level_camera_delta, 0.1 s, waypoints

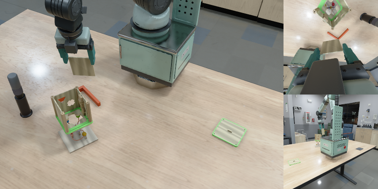R -195 595 774, 2 97 22, -100 0 6, 77. Camera 893, 1 70 72, 100 -1 0

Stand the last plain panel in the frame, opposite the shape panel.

R509474431509467501490
